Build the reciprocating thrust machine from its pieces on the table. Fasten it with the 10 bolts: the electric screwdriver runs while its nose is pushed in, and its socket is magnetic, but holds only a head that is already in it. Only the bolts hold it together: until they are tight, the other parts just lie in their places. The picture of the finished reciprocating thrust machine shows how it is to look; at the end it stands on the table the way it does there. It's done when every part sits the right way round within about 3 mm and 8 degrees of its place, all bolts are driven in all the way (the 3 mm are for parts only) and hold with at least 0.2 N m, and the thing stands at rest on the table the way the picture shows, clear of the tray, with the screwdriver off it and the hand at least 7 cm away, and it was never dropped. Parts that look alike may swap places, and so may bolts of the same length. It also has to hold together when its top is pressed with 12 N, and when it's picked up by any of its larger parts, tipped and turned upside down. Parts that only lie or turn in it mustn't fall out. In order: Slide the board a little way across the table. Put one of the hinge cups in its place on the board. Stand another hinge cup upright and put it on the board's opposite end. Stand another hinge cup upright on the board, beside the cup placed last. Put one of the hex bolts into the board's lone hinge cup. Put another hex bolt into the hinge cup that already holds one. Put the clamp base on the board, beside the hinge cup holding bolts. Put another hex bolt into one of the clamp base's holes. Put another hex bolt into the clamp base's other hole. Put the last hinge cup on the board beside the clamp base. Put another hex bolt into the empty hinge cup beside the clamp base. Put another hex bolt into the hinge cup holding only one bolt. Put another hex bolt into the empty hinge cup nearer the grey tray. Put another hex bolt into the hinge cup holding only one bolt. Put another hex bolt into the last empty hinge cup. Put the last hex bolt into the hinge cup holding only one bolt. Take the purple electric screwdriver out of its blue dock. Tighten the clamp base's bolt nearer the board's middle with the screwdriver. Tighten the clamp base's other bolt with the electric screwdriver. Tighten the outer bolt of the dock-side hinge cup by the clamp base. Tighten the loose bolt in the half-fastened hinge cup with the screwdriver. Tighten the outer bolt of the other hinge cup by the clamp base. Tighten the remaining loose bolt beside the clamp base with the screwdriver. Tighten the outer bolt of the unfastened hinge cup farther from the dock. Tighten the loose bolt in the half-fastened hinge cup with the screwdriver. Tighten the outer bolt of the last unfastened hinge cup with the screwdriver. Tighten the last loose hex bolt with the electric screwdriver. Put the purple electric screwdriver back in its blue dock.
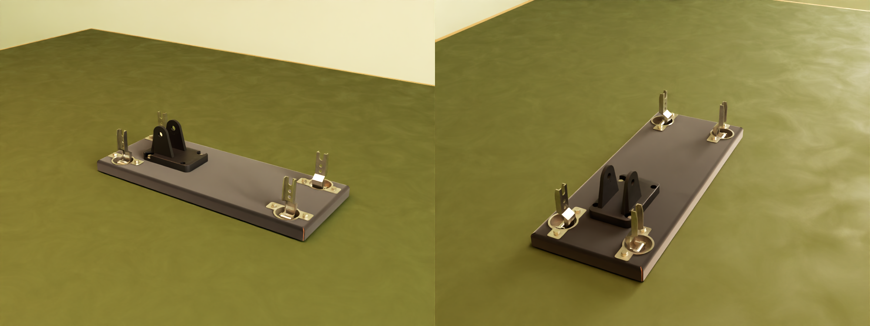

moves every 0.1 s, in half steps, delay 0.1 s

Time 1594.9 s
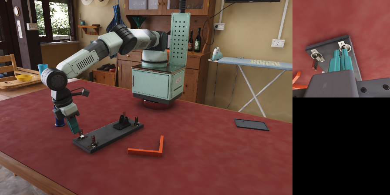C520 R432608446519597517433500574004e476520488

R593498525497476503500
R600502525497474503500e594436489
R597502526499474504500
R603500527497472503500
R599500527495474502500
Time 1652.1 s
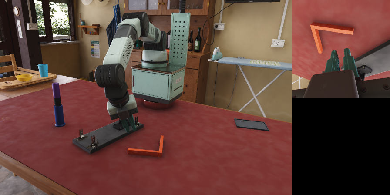C520 R493597430526592528407532483014e492504485

R609496501493448480500
R606496504494450481500
R606496508495450479500
R604496514497452480500
R604498518501452481500
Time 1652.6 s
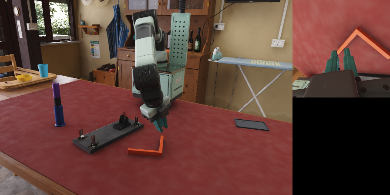C520 R519595431528590534429543444014e501505483

R604500520503450480500
R600500523502450479500
R603500528502448479500
R601498532497450480500
R600500534493452478500
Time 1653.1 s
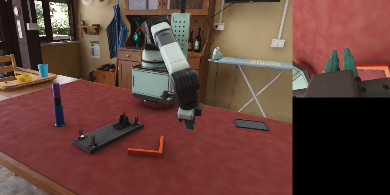C520 R549595438524584549476554419014e517511481

R597498537492452476500
R594498540493452474500
R594500546495452474500
R593500553497452473500
R589502558502452473500
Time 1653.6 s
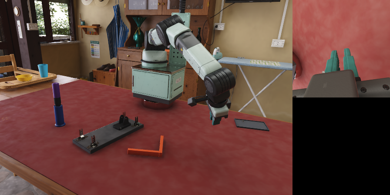C520 R575595449520582554525549416014e528511482

R589500560504448472500
R586502561508448473500
R586504565513446473500
R580508565512448475500
R581510569508450473500
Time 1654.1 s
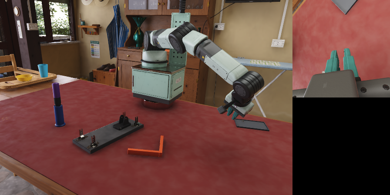C520 R595595463513575565568542439014e541519483

R574512569504458474500
R575516573502458473500
R570518576504458472500
R567520581509456471500
R561522581511456470500
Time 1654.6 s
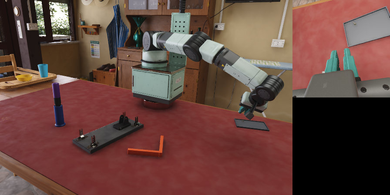C520 R616599483501569572594523476014e557528490

R559524580513456471500
R546528569513464477500
R532538557512474485500
R518538537507486492500
R508532524
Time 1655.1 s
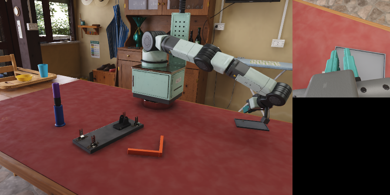C520 R629606502490562578599501512014e573542502

R503522510
R500514504
R501510503
R499506502
hold
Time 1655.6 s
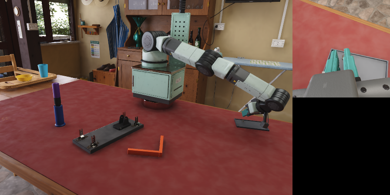C520 R630612505489561578599500514014e576547505

hold
hold
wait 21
R499506502
R498522506500498500500
R496532509
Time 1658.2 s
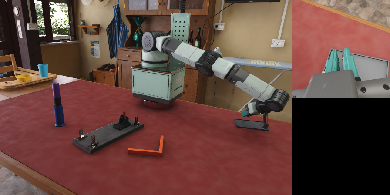C520 R630613505489561578599500514014e575547505

R498530510
R500522506
R500516506
R499510502
R499506502
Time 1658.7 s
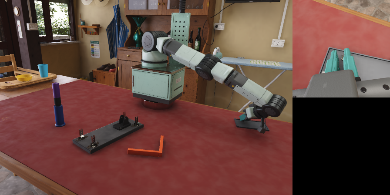C520 R629619507488561578599500515014e576553508

hold
hold
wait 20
R500500500500500500486
hold
hold
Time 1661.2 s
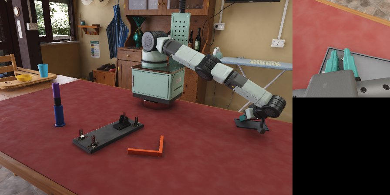C520 R629620508488561578599500515014e577553508

hold
hold
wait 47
R501492498
R501476492
R496460483
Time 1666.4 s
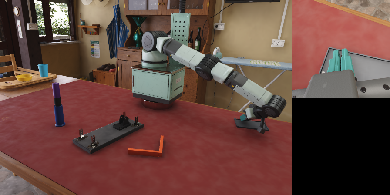C520 R629619507488561578599500515006e576553508

R483450476497502501500
R465456474496506500500
R445474477492510499500
R429490479490514498500
R416496479487514499500
